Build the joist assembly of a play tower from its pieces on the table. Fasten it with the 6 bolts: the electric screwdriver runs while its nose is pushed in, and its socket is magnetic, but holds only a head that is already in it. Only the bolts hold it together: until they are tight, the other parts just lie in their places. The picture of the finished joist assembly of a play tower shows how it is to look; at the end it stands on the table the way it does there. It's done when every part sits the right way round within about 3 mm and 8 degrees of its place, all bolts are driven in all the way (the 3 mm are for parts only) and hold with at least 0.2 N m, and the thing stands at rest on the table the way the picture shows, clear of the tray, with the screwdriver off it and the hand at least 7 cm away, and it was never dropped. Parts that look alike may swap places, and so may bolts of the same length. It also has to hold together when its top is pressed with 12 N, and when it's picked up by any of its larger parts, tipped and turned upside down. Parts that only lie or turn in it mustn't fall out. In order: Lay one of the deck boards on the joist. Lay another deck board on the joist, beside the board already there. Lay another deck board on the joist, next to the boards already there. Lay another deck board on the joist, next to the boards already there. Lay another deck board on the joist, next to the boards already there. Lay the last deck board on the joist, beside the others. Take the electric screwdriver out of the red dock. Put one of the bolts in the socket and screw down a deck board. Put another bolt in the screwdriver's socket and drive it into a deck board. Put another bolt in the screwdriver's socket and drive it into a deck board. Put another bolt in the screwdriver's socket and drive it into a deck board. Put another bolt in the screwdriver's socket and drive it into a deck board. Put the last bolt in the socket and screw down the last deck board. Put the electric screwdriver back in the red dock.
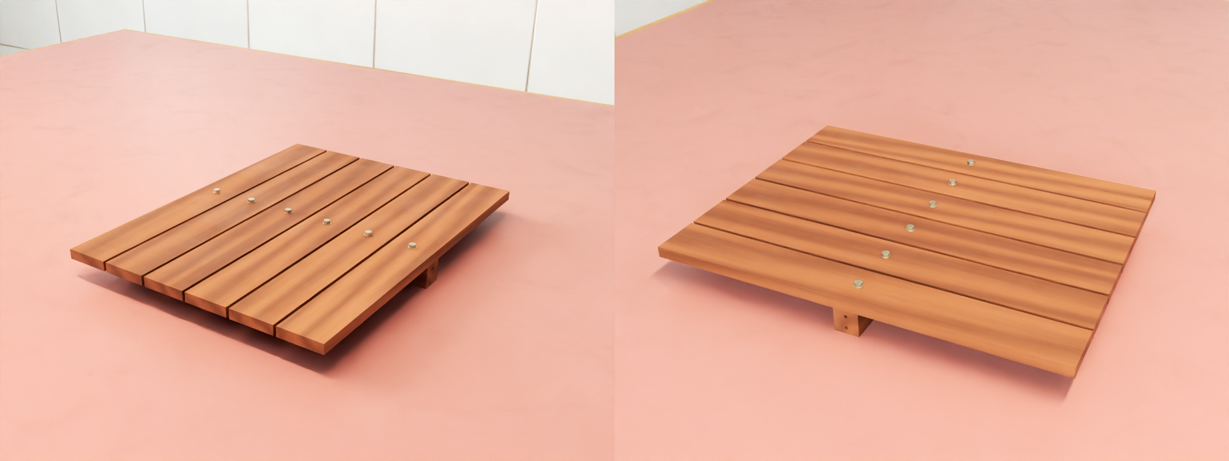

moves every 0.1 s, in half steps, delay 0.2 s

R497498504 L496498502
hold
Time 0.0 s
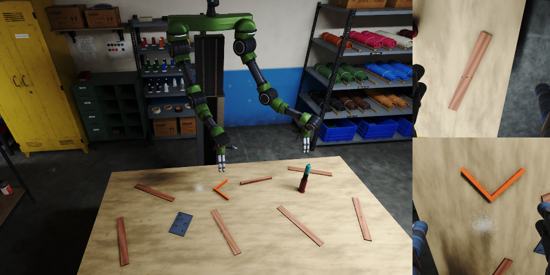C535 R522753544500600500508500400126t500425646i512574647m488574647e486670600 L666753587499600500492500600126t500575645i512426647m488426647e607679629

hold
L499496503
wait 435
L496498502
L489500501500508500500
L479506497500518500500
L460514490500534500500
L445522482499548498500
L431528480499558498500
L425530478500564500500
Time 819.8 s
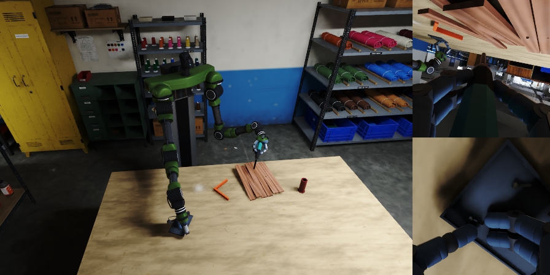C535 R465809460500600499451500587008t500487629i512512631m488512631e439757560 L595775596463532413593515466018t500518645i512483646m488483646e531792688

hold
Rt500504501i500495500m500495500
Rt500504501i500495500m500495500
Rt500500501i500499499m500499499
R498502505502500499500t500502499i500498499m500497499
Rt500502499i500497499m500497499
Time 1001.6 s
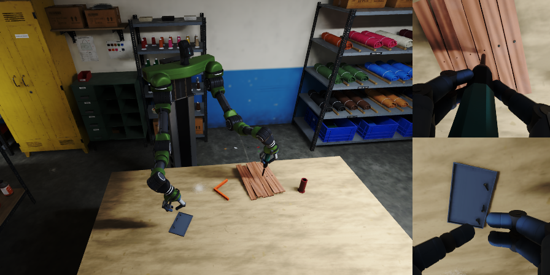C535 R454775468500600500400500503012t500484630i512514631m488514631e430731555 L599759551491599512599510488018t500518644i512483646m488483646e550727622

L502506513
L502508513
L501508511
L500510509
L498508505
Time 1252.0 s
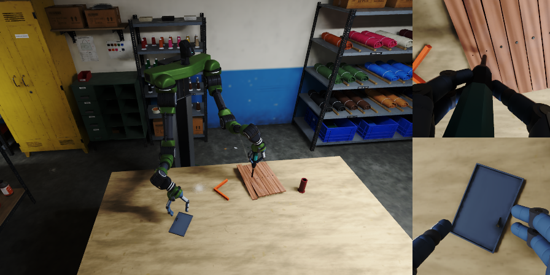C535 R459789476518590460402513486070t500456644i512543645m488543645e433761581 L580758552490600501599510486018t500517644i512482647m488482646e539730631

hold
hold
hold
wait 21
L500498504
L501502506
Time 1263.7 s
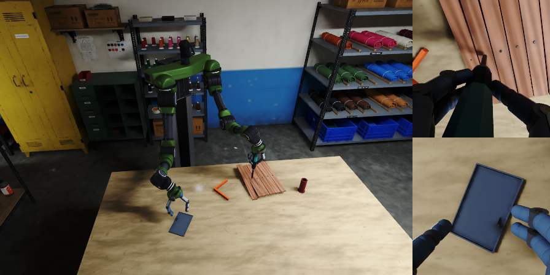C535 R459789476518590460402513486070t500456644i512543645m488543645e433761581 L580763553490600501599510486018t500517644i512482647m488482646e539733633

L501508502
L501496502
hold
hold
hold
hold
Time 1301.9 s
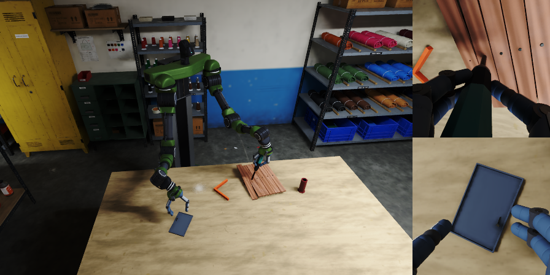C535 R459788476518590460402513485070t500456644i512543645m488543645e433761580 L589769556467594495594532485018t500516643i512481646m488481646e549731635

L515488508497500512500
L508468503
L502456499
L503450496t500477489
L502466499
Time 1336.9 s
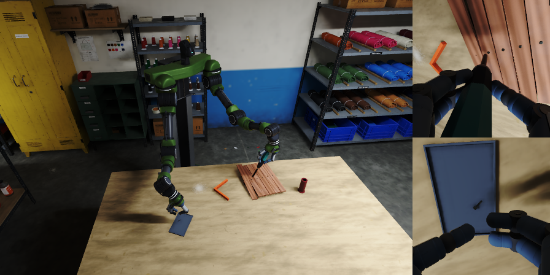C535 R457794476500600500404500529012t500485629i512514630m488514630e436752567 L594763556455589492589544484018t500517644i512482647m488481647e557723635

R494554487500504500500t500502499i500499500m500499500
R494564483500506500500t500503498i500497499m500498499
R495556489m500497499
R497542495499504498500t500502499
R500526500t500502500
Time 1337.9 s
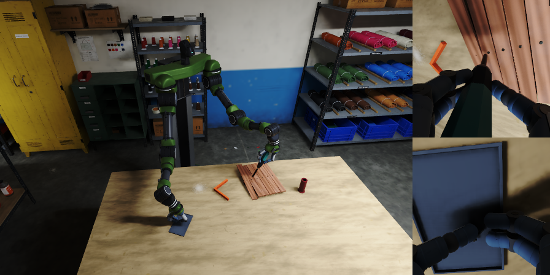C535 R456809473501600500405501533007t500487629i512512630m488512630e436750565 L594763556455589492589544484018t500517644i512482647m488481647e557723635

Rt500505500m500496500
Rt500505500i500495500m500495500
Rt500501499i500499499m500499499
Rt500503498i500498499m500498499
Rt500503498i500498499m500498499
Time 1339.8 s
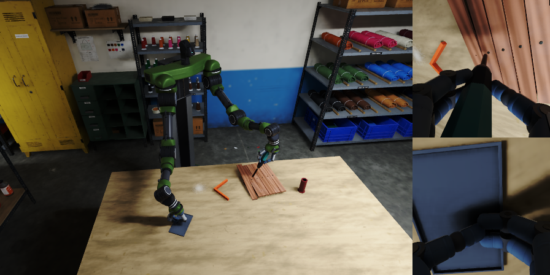C535 R456809473501600500405500533000t500495628i512505629m488505630e436750565 L594763556455589492589544484018t500517644i512482647m488481647e557723635

R499452503m500496498
R498436501i500496498
R498434501
R498442501
R497460504t500504498
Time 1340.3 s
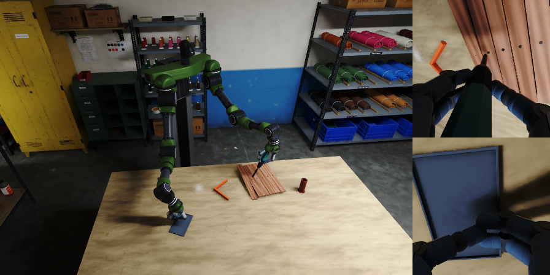C535 R456802473501600500405501533000t500497627i512504629m488503630e436750565 L594763556455589492589544484018t500517644i512482647m488481647e557723635

hold
R499490503
hold
Ri500497499
hold
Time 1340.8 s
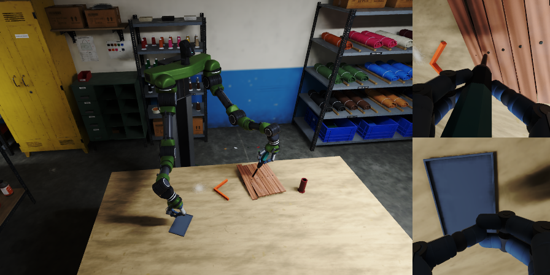C535 R455795473501600500405501533000t500497628i512504629m488503630e435749565 L594763556455589492589544484018t500517644i512482647m488481647e557723635

Rm500497498
Rt500503498
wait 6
R506496508499498498500t500505497i500495497m500495497 L496494502497500499500
R519492517497496495500t500508495i500492496m500493496 L490492498496502500500
R541490531495494489500 L481490493491502500500
R567488548493492481500t500507496i500494497 L470486488486504498500
R587486562495490476500t500505497i500496498m500495497 L461484483483506497500
R599486572495488471500t500504498i500497498m500496498 L451480477481508498500i500521491
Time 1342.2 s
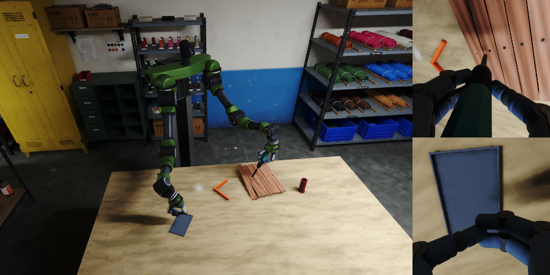C535 R459794475503600499405504531000t500497628i512503629m488503630e436751567 L593762555455589491589543482018t500517644i512482647m488481647e556724636

R601484576500488471500 L448478474480510501500
R600486574502486472500 L447476472482510504500
R597486569507484472500t500503498i500497498m500497498 L449476473485510505500
R594490566509484473500 L452474474487508506500
R593488564511484472500 L452476474490508507500
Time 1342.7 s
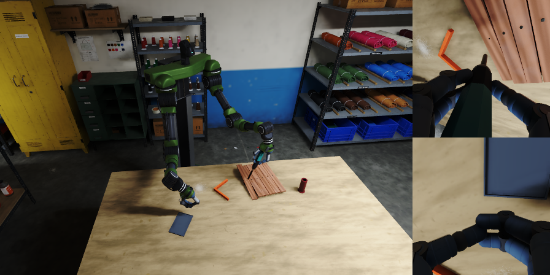C535 R481791490524597498405524521000t500497628i512503630m488503630e440760580 L582758549454587481587540471018t500517644i512482647m488481647e551731637

R597488569514482473500 L450476470490510507500
R600484570517482474500 L450476470491510509500
R599484568519482475500 L450476470491510509500
R598486566522482476500 L451478472494510510500
R601486567525480477500 L451478472496510511500
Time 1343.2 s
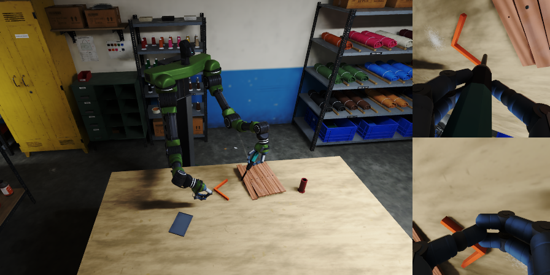C535 R501789503540591510409539513000t500497628i512503630m488503630e444762583 L572754543449583478583541463018t500517644i512482647m488481647e548730635

R603486568527480478500 L451476472498510510500
R603486566530480479500 L455476475498508510500
R592486558529482482500 L463480482497506508500m500520491
R572488548523484487500 L472484489499504507500
R549490534515490490500 L480490494
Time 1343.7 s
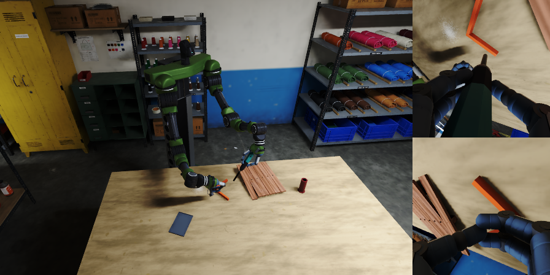C535 R523786518552579532415551509000t500497628i512503630m488503630e450760582 L561750536442579480577546456018t500517644i512482647m488481647e546725631

R526496521 Lm500520492
hold
L499494503
R499498503500500500500
hold
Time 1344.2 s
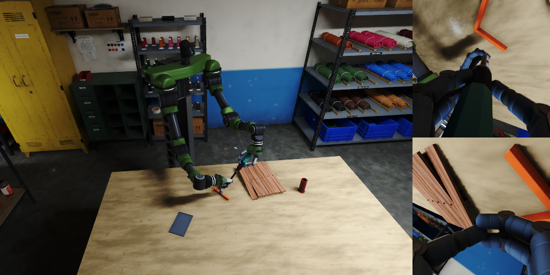C535 R534785524554571545418556509000t500497628i512503630m488503630e454758581 L557749534439577481575548454018t500517644i512482647m488482646e545724629

hold
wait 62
L500496504498502501500
L500496504492510497500
L502496504486520493500
L501496502478534491500
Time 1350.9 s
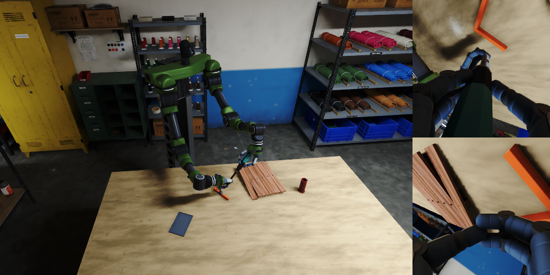C535 R534785524554571545418556509000t500497628i512503630m488503630e454758581 L557748534439577481574548453018t500517644i512482647m488482647e545723629

L501496502470544488500
L501496502470544488500
L502496504475536490500
L502496504484522494500
hold
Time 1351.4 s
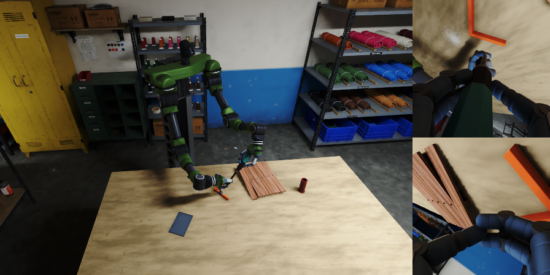C535 R534785524554571545418556509000t500497628i512503630m488503630e454758581 L557748533440578483562532428018t500517644i512482647m488482647e545726631

hold
hold
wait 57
R501496502
R503494501
R504490500499502498500
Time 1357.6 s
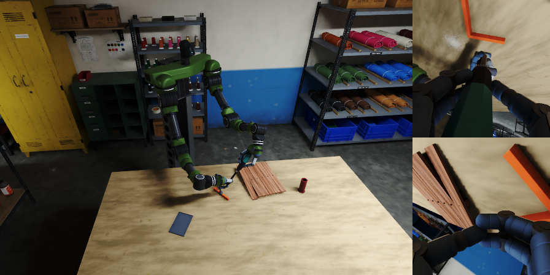C535 R534785524554571545418556509000t500497628i512503630m488503630e454758581 L557748533440578483557527422018t500517644i512482647m488482647e546727632

R505486502497504499500
R506484504497504499500
R507484505497504499500
R507488505
R504490505499502498500
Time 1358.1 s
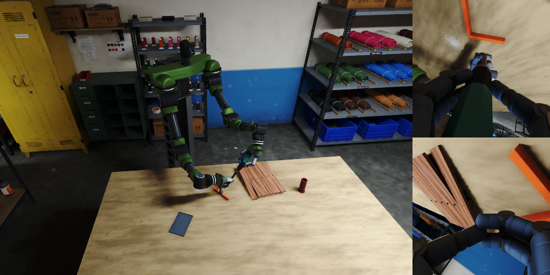C535 R535783524555571543418557510000t500497628i512503630m488503630e454759581 L557748533440578484557527422018t500517644i512482647m488482647e546727632

R506494504
R509498505
R506500508
R499498512
R491494509i500496498
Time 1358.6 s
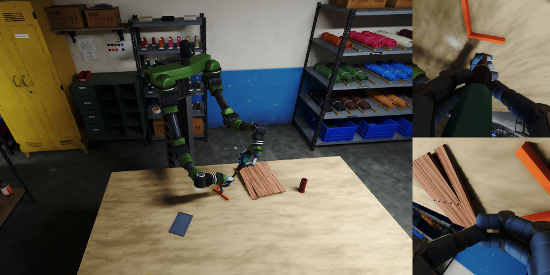C535 R536782524556571542419557511000t500497628i512503630m488503630e455759581 L557748533440578484557527422018t500517644i512482647m488481647e546727632

R490490498
R496492491
R506498490
R511504499
R509504509
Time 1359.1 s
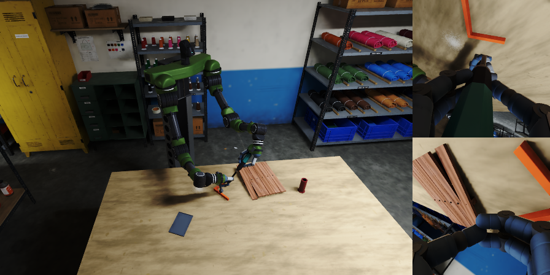C535 R535781524556571542419557511000t500497628i512503630m488503630e454759582 L557748533440578484557527422018t500517644i512482647m488481647e546727632

R501498515
R493494512
R491492504497504499500
R496492495495510498500
R502496495489514496500
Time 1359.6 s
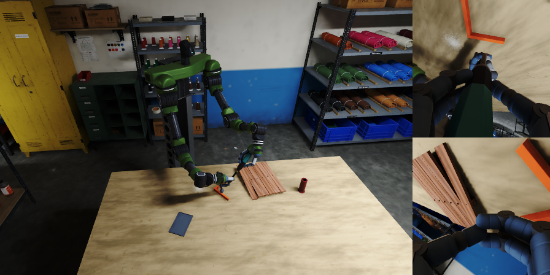C535 R536781525556571542419557511000t500497628i512503630m488503630e455759582 L557748534440578483557527423018t500517644i512482647m488481647e546727632

R506500499488516494500 L499496503
R506502508489516496500
R502498513
R496496511500500500500
R495492503508488503500
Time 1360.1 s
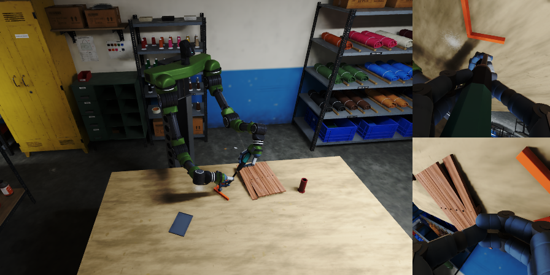C535 R536781524562572531422560516000t500497628i512503630m488503630e452763588 L557748533440578483557527422018t500517644i512482647m488481647e546727632

R496494495513478505500
R503496492520472508500
R507500497520472508500
R506500504517476507500
R501498511509484505500
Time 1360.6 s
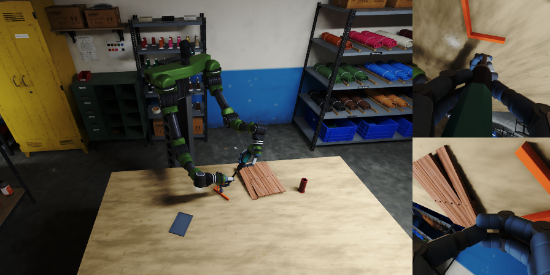C535 R536781524555571544418557511000t500497628i512503630m488503630e454759582 L557748533440578484557527422018t500517644i512482647m488481647e546727632

R496496511
R495494507497502499500
R496494502492512497500
R498494501488518494500
R501494502488516494500
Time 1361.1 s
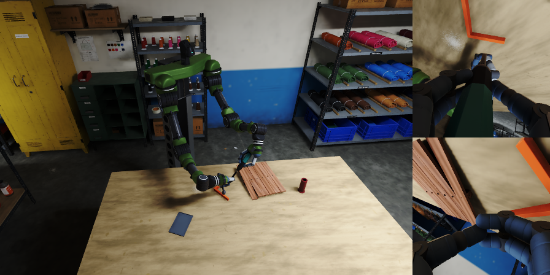C535 R536781525550570552416554507000t500497628i512503630m488503630e458754576 L557748533440578484557527422018t500517644i512482647m488481647e546727632

R502496504492512497500
hold
hold
hold
R500498504
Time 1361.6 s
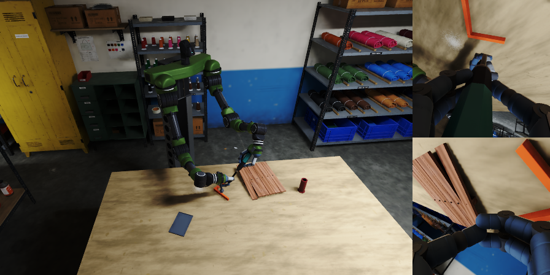C535 R536781525556571543419557511000t500497628i512503630m488503630e455759581 L557748533440578484557527422018t500517644i512482647m488481647e546727632

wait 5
Ri500497498 Li500521492
R499498503t500502499i500498499m500498499
Rt500501499
R498500501t500501500m500499499
R496502502i500499499
R495504503t500501500
R492506502t500500501
R492508502
R491510500
